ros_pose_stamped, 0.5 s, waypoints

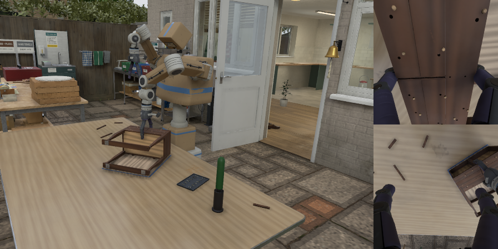R 346 -10 434, 0 0 -100, 0 100 0, 126, tips 0 -74 146, 0 74 147. L 384 213 134, 0 0 -100, 81 59 0, 93, tips 0 54 147, 0 -55 148. Base. Camera 1138 1615 654, -57 -77 -28, -81 59 4
right_pose: {position: {x: 0.3463, y: -0.0105, z: 0.4336}, orientation: {x: 0.002, y: -1.000, z: 0.002, w: 0.002}}
right_gripper: {position: 0.1261}
right_thumb: {thumb_x: 0.0000, thumb_y: -0.0744, thumb_z: 0.1461}
right_index: {index_x: 0.0000, index_y: 0.0736, index_z: 0.1467}
left_pose: {position: {x: 0.3841, y: 0.2130, z: 0.1343}, orientation: {x: 0.453, y: 0.891, z: 0.002, w: 0.001}}
left_gripper: {position: 0.0931}
left_thumb: {thumb_x: 0.0000, thumb_y: 0.0544, thumb_z: 0.1473}
left_index: {index_x: 0.0000, index_y: -0.0553, index_z: 0.1482}
base: {forward: 0.0000, left: 0.0000, turn_left: 0.000}

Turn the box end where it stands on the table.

right_pose: {position: {x: 0.3461, y: -0.0105, z: 0.4337}, orientation: {x: 0.002, y: -1.000, z: 0.002, w: 0.002}}
left_pose: {position: {x: 0.3843, y: 0.2120, z: 0.1326}, orientation: {x: 0.453, y: 0.891, z: 0.001, w: 0.001}}
left_gripper: {position: 0.0969}
left_thumb: {thumb_x: 0.0000, thumb_y: 0.0569, thumb_z: 0.1471}
left_index: {index_x: 0.0000, index_y: -0.0583, index_z: 0.1482}
